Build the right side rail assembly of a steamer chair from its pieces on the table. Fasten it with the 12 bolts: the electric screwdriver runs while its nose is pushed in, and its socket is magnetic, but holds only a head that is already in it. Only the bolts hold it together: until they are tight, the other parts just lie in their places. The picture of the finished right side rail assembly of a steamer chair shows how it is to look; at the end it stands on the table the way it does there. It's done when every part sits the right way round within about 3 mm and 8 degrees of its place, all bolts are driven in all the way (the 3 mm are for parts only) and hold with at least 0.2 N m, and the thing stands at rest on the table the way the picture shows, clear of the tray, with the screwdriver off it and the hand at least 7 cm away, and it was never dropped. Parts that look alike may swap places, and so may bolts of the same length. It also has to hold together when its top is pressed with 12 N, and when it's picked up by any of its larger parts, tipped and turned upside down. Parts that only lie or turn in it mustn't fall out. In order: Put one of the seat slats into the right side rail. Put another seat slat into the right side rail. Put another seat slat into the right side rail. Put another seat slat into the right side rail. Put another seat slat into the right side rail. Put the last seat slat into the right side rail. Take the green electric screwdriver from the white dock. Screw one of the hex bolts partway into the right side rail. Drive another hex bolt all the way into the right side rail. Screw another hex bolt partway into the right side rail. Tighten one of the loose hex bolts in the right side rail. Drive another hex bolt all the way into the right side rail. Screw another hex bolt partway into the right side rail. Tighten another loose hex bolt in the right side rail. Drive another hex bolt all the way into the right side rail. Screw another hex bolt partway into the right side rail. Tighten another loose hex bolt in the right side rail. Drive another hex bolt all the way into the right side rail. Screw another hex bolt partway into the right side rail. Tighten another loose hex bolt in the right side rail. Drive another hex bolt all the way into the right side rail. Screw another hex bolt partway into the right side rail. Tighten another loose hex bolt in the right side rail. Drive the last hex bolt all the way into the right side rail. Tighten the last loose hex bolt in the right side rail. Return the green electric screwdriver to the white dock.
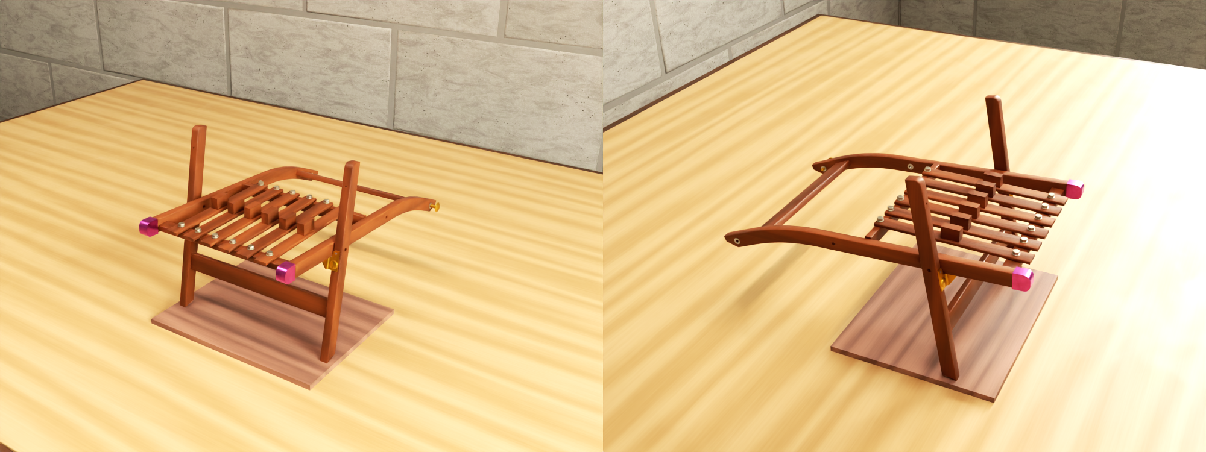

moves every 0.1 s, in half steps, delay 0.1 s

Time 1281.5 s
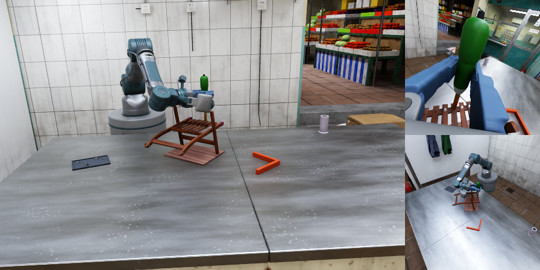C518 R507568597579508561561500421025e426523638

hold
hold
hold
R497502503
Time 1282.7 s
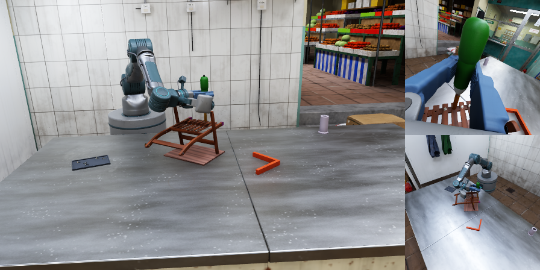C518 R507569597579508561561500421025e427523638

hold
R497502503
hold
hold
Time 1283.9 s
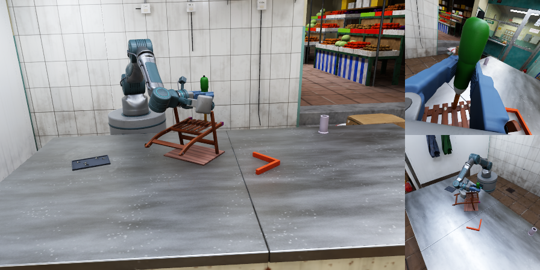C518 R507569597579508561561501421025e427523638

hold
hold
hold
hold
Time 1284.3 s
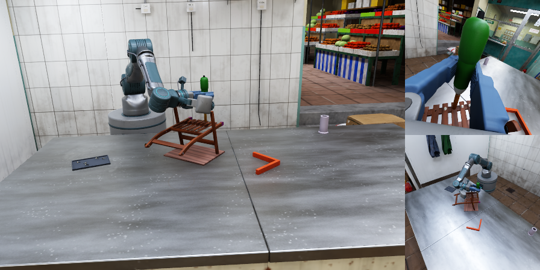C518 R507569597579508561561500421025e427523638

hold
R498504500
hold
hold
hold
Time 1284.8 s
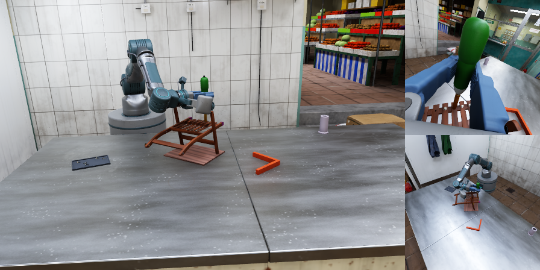C518 R507569597579508561561501421025e427523638

hold
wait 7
R497502503
R497500503
R497496503
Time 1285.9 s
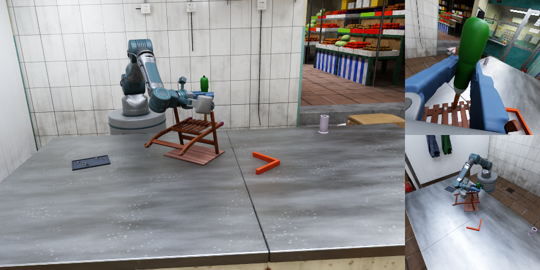C518 R507569597579508561561500421025e427523638

R499494502
R499496502498500500500
R504498507493500506500
R511502512489500513500
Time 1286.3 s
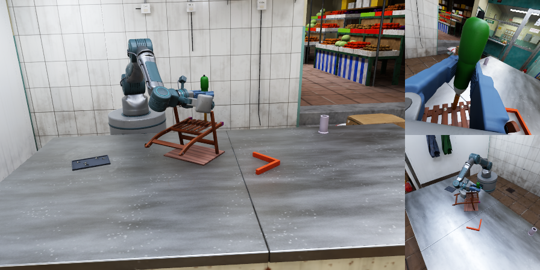C518 R508569597579510561561500421025e427522639

R516504517484500518500
R519508518482500521500
R519510520481500523500
R522512522479500523500
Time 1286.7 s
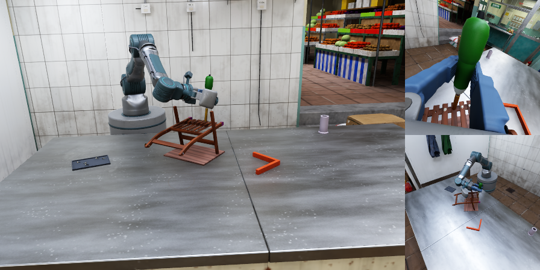C518 R512570600576528559561500421025e429516644

R522514522479500525500
R521514520481500525500
R518514516483500523500
R513510513487500515500
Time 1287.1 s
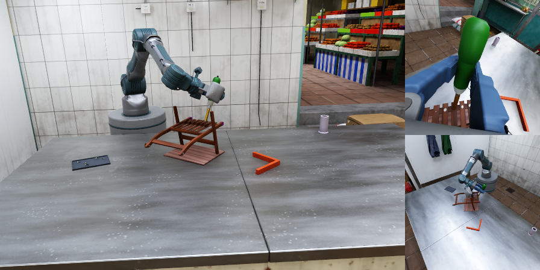C518 R516574604569549554561501421025e432511650

R506504509492500508500
R503500505497500503500
R501494504
R501488506
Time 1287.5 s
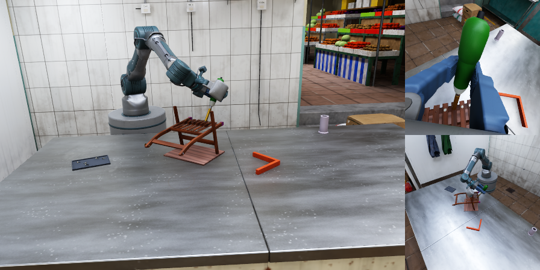C518 R518575605566554552561501421025e433509651

R504480507500500498500
R506478509
R509478510
R509480510
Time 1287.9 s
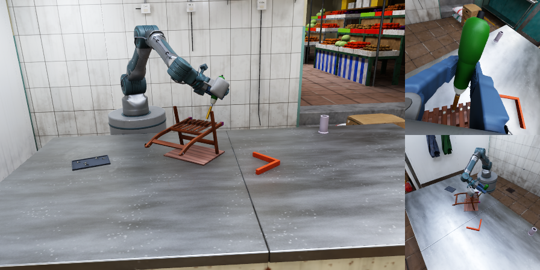C518 R519572606567554552561500421025e433508653

R506484507
R501490504
hold
hold
hold
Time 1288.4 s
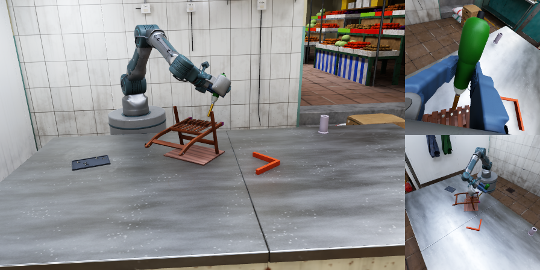C518 R520571607567554552561500421025e433508653

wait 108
R497494503
R487484507494496499500
R472470513485492499500
R447454521473484498500
R426450528462478497500
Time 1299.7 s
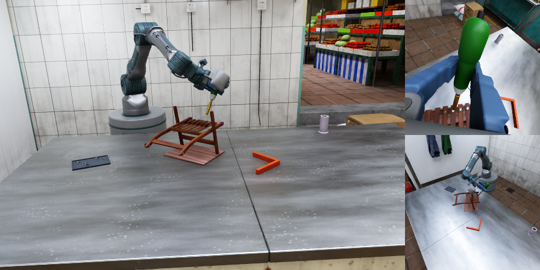C518 R516566609564558550565492425025e430502658

R406456528456470498500
R395468525455466500500
R387482518457462502500
R385492517459460501500
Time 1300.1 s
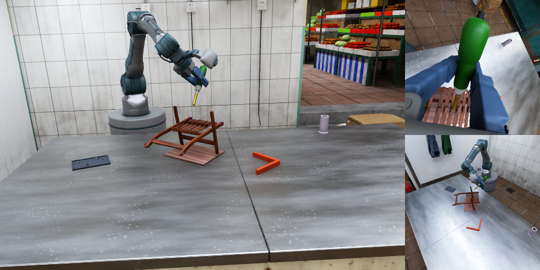C518 R496560613555572542579470447025e420490670

R381500511462460503500
R382502507464460504500
R383508501466460506500
R385512498468458505500
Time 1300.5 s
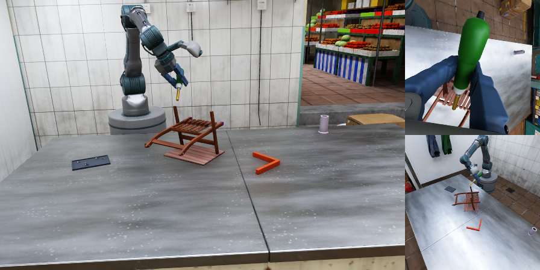C518 R473561615544583536590461480025e412484678

R383516492471458507500
R384516488473460506500
R385518482477460507500
R386518477479458509500
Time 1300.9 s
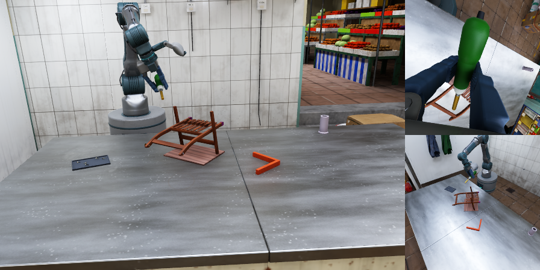C518 R450564612532590529592463514025e406481682

R385518474479458509500
R386518471481458508500
R388516469482458510500
R391516464484456512500
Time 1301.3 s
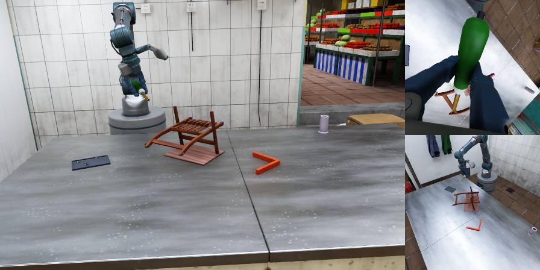C518 R430568607521594525586470541025e403481682

R392516460486456511500
R391514456488456511500
R392512453489454513500
R394512451491454512500
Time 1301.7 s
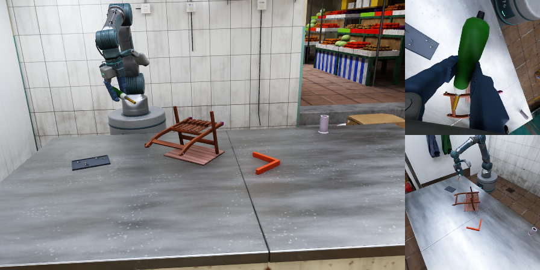C518 R405572598506598520568482571025e398483677

R397512446491452514500
R400514441493452514500
R403514437495450515500
R406516434497450515500
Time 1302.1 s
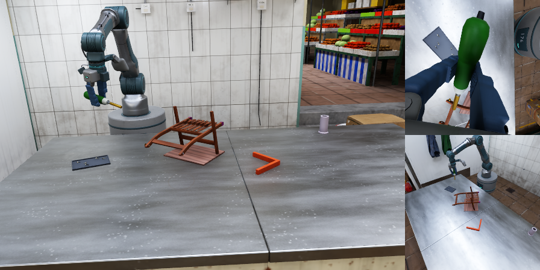C518 R385575586492598515541489590025e394487669

R409518429500446516500
R415522426500444516500
R420528422504442518500
R428534420507442519500
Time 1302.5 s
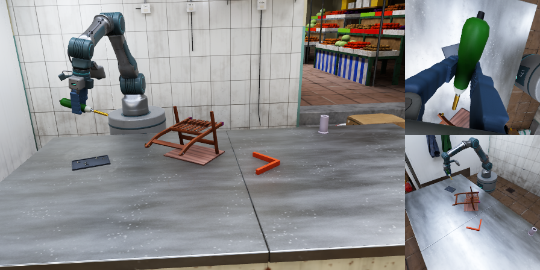C518 R368580572477597511505490599025e391495657

R440548418509440522500
R450560419511438522500
R467574428513440522500
R481584439513446520500
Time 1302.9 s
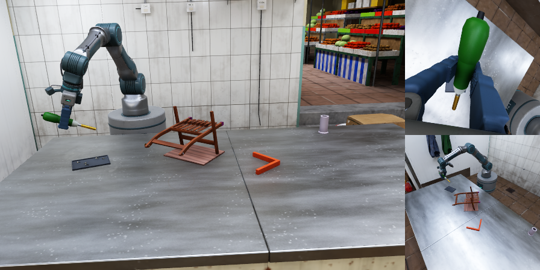C518 R357592556461592506466479592025e390508644

R497588453512456518500
R506584466511464514500
R514572480509474510500
R517560492506482507500
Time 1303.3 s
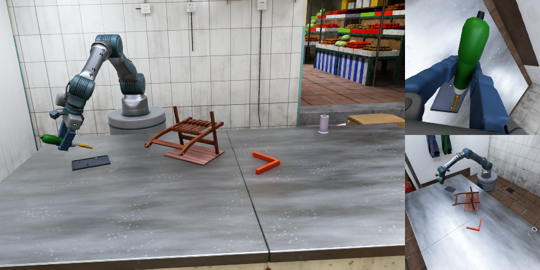C518 R357607549452587503448468579025e392517637

R517544502503490503500
R512530509
R509514510
R505502505
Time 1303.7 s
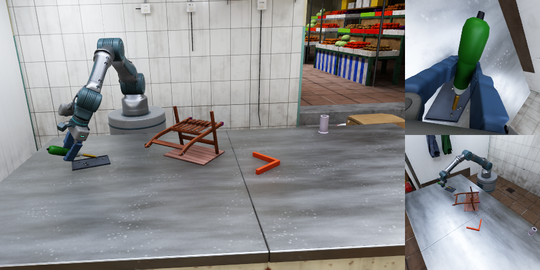C518 R359616549449586502444465575025e395520635

hold
hold
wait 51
R501496504
R506496509
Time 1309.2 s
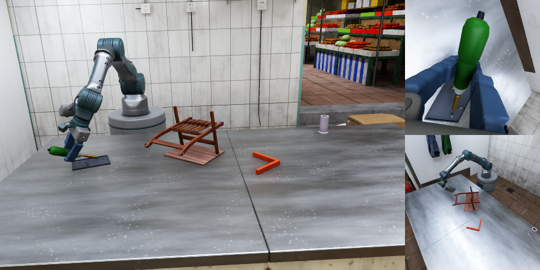C518 R360617549449586502444465575025e395521634

R514498515
R519500520
R519504520
R514506517
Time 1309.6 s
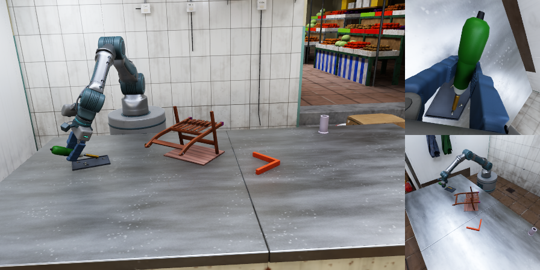C518 R362617552449586502444465575025e396518636

R509510512
R504510507
R503508503
hold
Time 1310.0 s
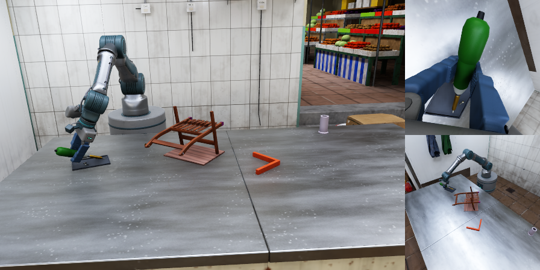C518 R364620554449586502444465575025e397518636

R500498502498500499500
hold
R500496502
hold
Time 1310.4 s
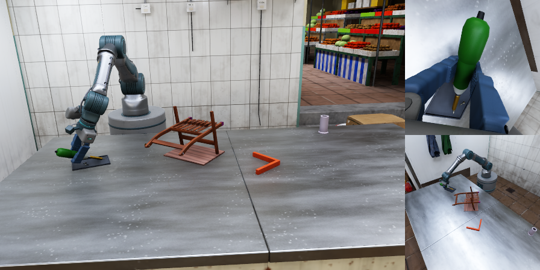C518 R364620554450587502443466575025e396518636

hold
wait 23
R501496504
hold
R503498505
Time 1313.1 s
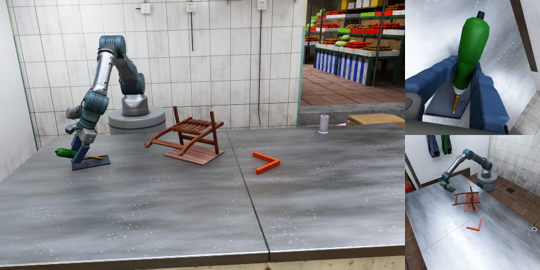C518 R364620554450587502444466575025e397518636

hold
R505496505
R503496505499500502500
hold
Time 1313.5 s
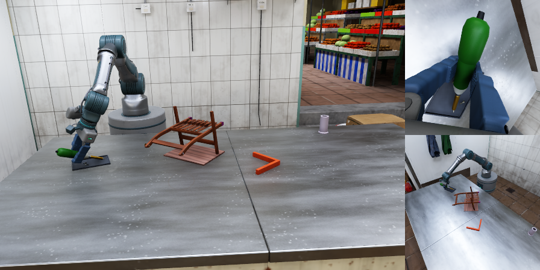C518 R365620554450587502444466575025e397517637

R501498504
R501498504
R501498506
R501496506
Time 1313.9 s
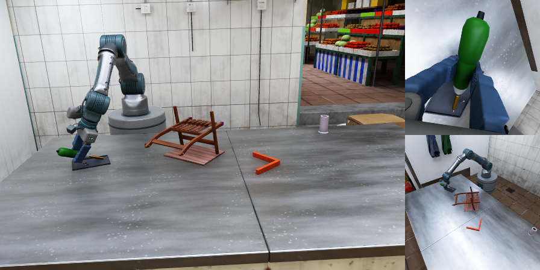C518 R365620555450586502444466575025e397517637

R503498505
R506498507
R513498503498490500500
R522496491499476502500
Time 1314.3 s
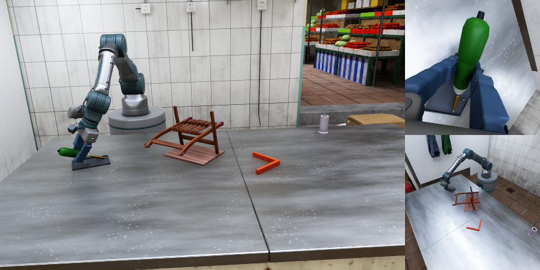C518 R366621556450587501442466574025e398516638

R528496479499468502500
R527496475498466500500
R524496480498466500500
R527496485498466500500
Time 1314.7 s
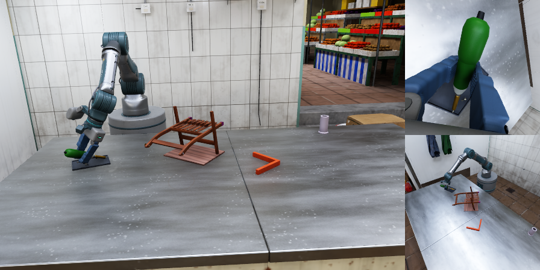C518 R371620552451586491428465561025e400515639

R532496486498464500500
R534496488498464500500
R537496489498464500500
R539498491498462499500
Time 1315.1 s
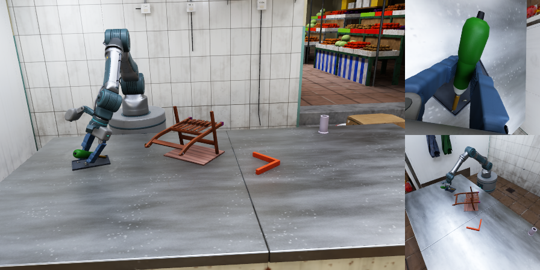C518 R378620548455586477414465538025e402511642

R539498493498462499500
R538496497498464499500
R531496503498472499500
R514496507498484500500
